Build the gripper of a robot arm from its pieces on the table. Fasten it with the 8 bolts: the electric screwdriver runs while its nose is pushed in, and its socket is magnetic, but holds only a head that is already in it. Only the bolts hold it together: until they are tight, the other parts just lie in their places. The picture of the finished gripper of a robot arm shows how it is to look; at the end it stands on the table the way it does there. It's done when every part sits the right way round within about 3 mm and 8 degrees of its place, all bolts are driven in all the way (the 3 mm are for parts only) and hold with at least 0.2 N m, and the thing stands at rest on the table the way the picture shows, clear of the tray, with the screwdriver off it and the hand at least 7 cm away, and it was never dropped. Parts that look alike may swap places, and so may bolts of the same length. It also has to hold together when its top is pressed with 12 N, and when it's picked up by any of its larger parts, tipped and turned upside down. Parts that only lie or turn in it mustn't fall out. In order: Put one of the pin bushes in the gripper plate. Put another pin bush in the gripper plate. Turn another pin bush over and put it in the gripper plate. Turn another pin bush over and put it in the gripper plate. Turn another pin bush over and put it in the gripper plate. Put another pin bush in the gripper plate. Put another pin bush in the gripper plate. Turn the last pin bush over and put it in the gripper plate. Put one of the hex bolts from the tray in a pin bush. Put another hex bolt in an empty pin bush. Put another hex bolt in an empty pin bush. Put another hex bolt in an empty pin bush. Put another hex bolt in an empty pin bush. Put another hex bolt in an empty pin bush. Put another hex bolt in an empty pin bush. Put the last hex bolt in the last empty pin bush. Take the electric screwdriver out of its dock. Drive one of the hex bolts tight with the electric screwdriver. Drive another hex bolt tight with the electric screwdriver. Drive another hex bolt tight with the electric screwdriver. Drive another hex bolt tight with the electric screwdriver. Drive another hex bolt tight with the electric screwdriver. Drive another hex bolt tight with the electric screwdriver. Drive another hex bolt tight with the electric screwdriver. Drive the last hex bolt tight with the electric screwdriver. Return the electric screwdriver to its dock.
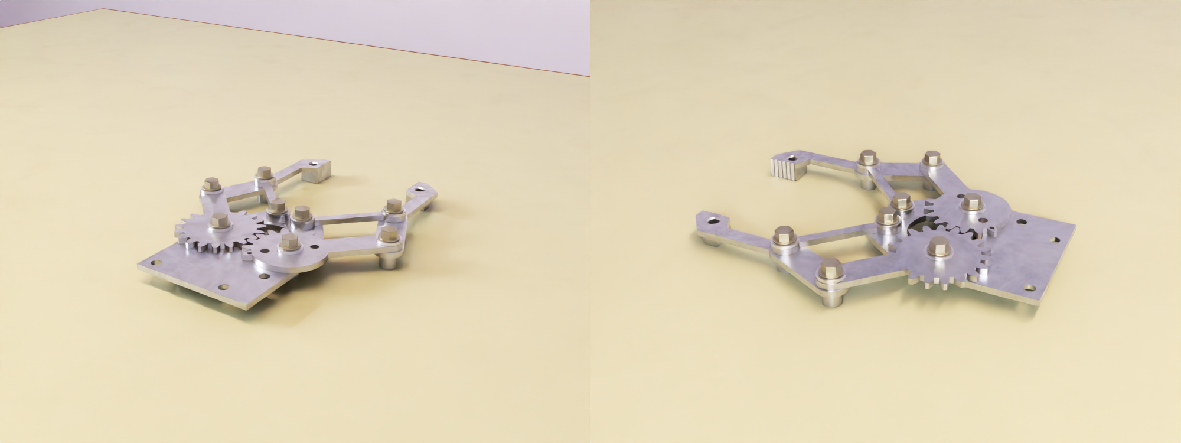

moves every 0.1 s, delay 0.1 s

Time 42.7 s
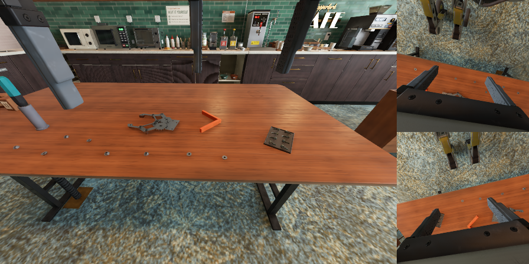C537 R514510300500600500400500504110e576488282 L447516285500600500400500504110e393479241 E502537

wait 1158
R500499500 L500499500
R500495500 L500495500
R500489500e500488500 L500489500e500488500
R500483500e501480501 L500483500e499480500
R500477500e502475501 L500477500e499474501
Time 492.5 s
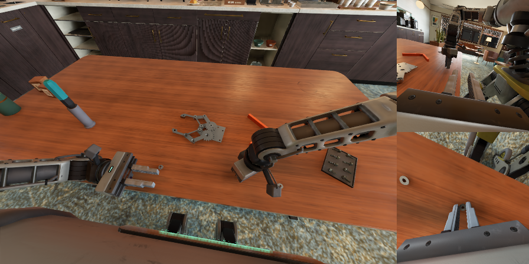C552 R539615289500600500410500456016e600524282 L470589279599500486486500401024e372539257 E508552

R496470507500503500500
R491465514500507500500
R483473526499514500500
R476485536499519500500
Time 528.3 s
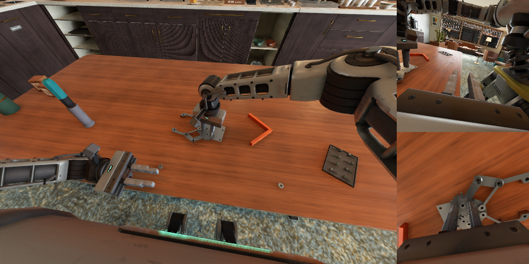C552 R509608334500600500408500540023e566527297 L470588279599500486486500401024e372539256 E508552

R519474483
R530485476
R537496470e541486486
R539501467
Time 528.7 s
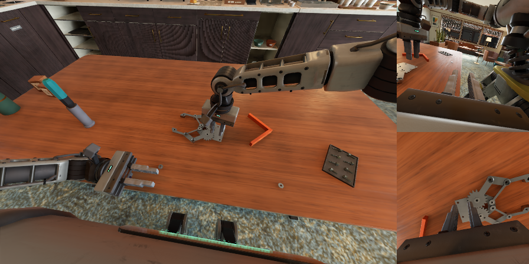C552 R523601322500600500408500540023e580519293 L470588279599500486486500401024e372539256 E508552

R539501466
R538501466
R538501467
R538501466
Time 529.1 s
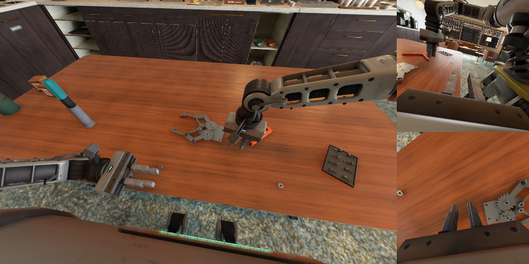C552 R538602309500600500408500540023e598517283 L470588279599500486486500401024e372539256 E508552

R538501466e535495469
R537501466
R537501467
R538500467e535510453
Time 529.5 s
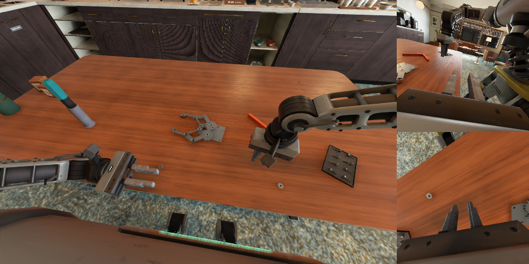C552 R556602292500600500408500540023e613516267 L470588279599500486486500401024e372539256 E508552

R536502469e533516448
R533507473
R526512479
R515515488e508513480
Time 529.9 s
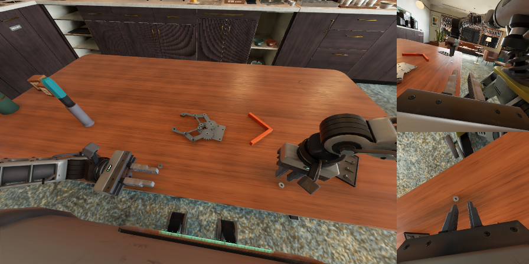C552 R568603282500600500408500540023e625521247 L470587279599500486486500401024e372538256 E508552

R506516495
R502512499e501510499
R501508500 Le502498502
R501505500e500504500
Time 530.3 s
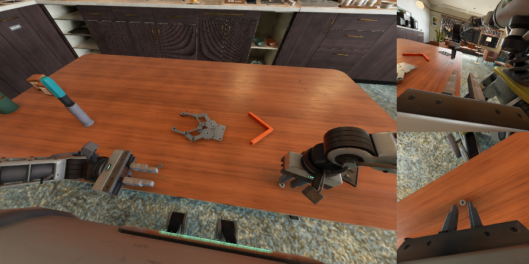C552 R570609281500600499408500540023e625524246 L470587279599500486486500401024e372538256 E508552

R500504500 Le501499501
Re501505498
hold
hold
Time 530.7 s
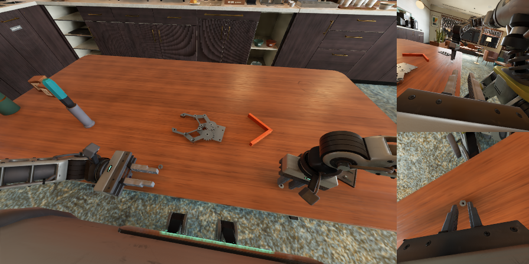C552 R570610281500600500408500540023e625526245 L470587279599500486486500401024e372538256 E508552

hold
hold
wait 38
R500505500
R501511501e500509500
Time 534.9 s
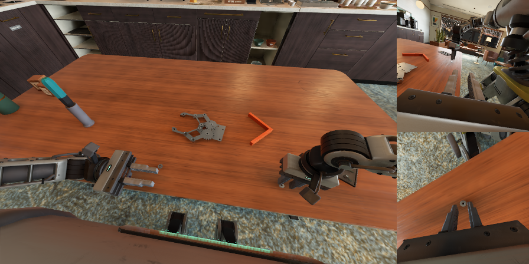C552 R570610281500600500408500540023e625526246 L470587279599500486486500401024e372538256 E508552

R501512501
R501509501
R500506500
R499505499
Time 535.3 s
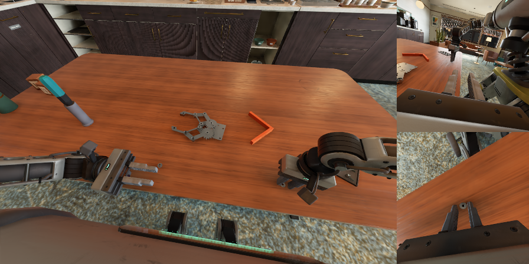C552 R570613281500600500408500540023e625527246 L470585279599500486486501401024e372536256 E508552

R499503500
hold
R500501501
R500501501500500500477
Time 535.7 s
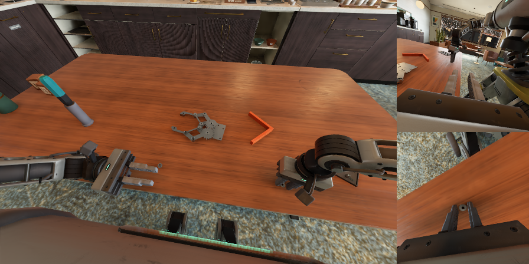C552 R570614281500600500408500540023e625528247 L470585279599500486486500401024e372537256 E508552

hold
hold
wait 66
R500498500
R500490500
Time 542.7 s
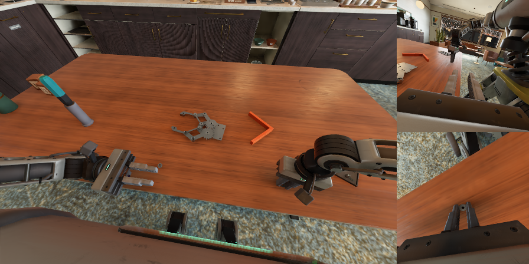C552 R570614281500600499408500540016e625528247 L470585279599500486486500401024e372537256 E508552

R499480501
R494470506500498500500
R489464514500496500500
R480472523499492500500
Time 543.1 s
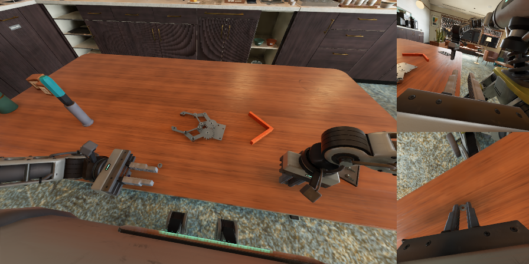C552 R568604283500600500407500538016e625524247 L470585279599500486486500401024e372537256 E508552

R472485530499488500500
R467495536500486500500e474490550
R466500538500486500500
R464501538500486501500
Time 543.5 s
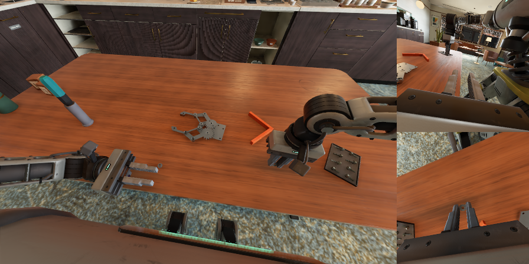C552 R554599299501600499402501518016e614521268 L470586279599500486486500401024e372538256 E508552

R462501536501486501500
R460500533501486500500
R458500530501486500500
R455501525501486501500e459501529
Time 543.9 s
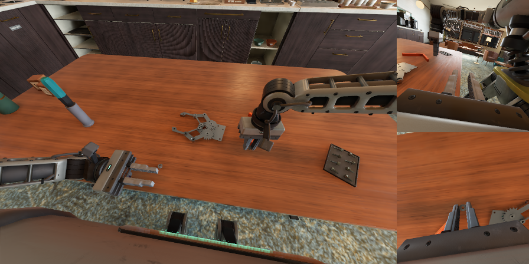C552 R539599312501600499400501499016e598522284 L470586279599500486486500401024e372538256 E508552

R454501521500486501500
R452499518500486500500
R451499515501486500500
R450500513501486500500
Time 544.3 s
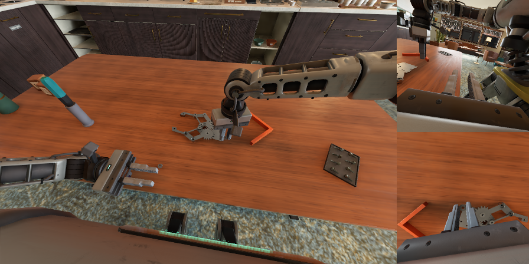C552 R518599321500600499402500478016e578523294 L470586279599500486486500401024e372537256 E508552

R451502511501486500500
R455505509500488501500
R463510507500490501500
R478514505501493500500
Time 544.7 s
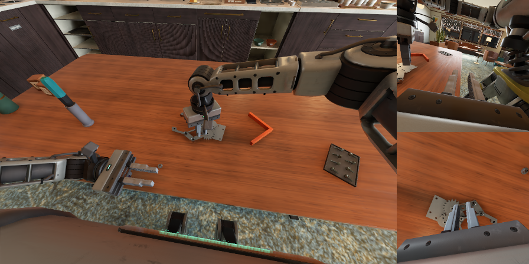C552 R498601326500600499409500459016e560528298 L470586279599500486486500401024e372537256 E508552

R491516503501497500500
R498513502
R500510501
R500507500
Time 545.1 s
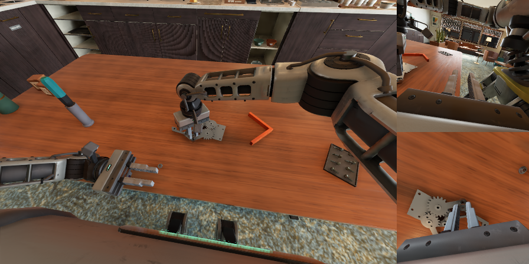C552 R494607327500600500410500455016e556531298 L470586279599500486486500401024e372537256 E508552

R500504500
hold
hold
hold
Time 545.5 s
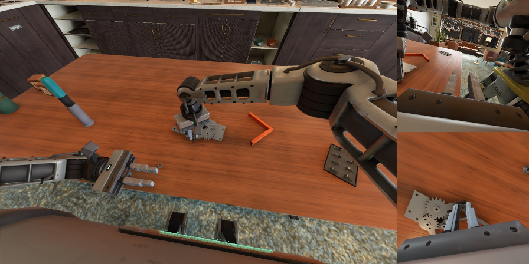C552 R494608327500600500410500456016e556532298 L470586279599500486486500401024e372537256 E508552

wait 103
R500502500
R500505500
R500507500
R500505500
R500503500
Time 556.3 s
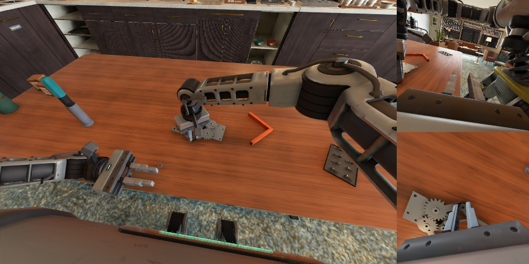C552 R494610327500600500410500456016e556533298 L470586279599500486486500401024e372537256 E508552

R501502500
hold
hold
R500500500
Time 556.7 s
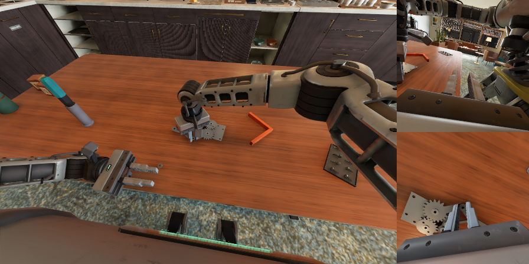C552 R494611327500600500410500456016e556533298 L470586279599500486486500401024e372537256 E508552

hold
hold
hold
hold
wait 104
